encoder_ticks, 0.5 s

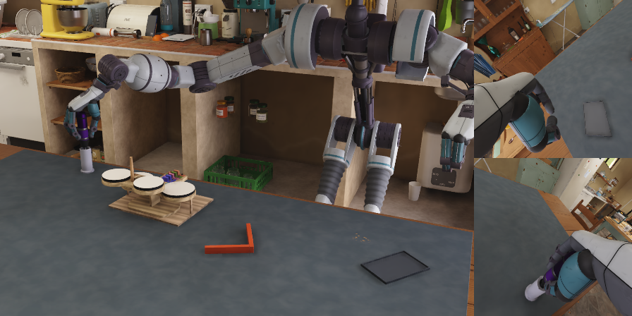R joints 16 63 31 92 43 -73 34, 581 -831 905, 3 -1 -100, 71 -70 3, 25, tips 22 36 153, 34 80 155, 10 82 154. L joints 68 67 -24 115 66 -79 24, 690 400 1036, 0 0 -100, -99 17 0, 0, tips 24 -44 134, 27 -72 135, 9 -54 93. Torso joints 420. Base. Camera 2017 472 1547, -84 -41 -37, -44 90 0
2228,2768,2396,3100,2543,1222,2430,25,22,36,153,34,80,155,10,82,154,2821,2816,1781,3359,2795,1146,2317,0,24,-44,134,27,-72,135,9,-54,93,420,0,0,2048

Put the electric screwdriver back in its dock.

2228,2760,2385,3097,2534,1233,2433,10,22,58,146,32,73,153,9,67,148,2820,2816,1781,3359,2796,1147,2317,0,25,-44,133,27,-72,135,9,-54,93,420,0,0,2048
